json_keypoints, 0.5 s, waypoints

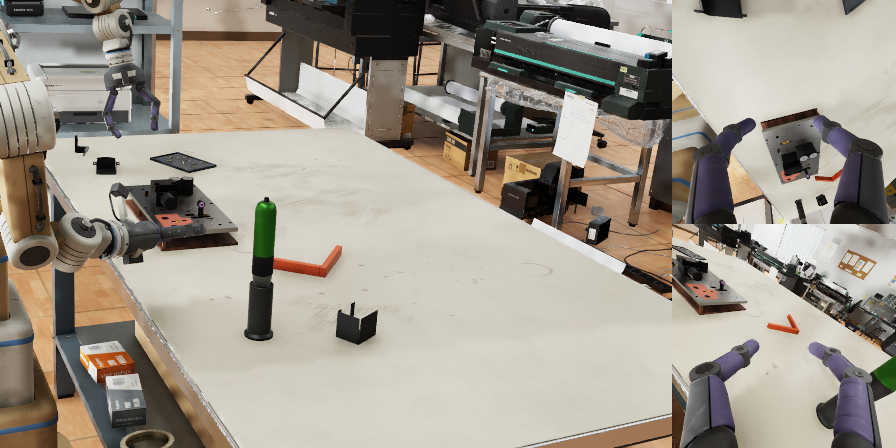R 328 -369 897, 86 48 -19, 51 -77 38, 58, tips 0 -37 146, 0 37 147. L 437 309 903, 17 -24 -96, 97 -13 20, 68, tips 0 43 146, 0 -42 147. Base. Camera -152 -1813 1457, 44 83 -33, 89 -44 8
{"right": {"points": [224.8, -426.4, 919.9, 308.0, -339.2, 882.8, 347.8, -399.2, 912.1], "thumb": [0.0, -37.5, 145.9], "index": [0.0, 36.9, 146.7]}, "left": {"points": [416.9, 337.8, 1017.7, 479.8, 303.6, 911.8, 394.7, 315.0, 893.9], "thumb": [0.0, 42.7, 146.1], "index": [0.0, -41.7, 146.8]}, "base": [0.0, 0.0, 0.000]}

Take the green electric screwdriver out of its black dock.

{"right": {"points": [256.6, -560.0, 946.2, 352.7, -484.3, 915.7, 378.9, -557.3, 915.4], "thumb": [0.0, -37.1, 146.0], "index": [0.0, 37.3, 146.7]}, "left": {"points": [417.1, 337.7, 1017.7, 480.0, 303.4, 911.9, 394.6, 314.8, 894.0], "thumb": [0.0, 42.5, 146.1], "index": [0.0, -41.6, 146.9]}, "base": [0.0, 0.2, 0.000]}
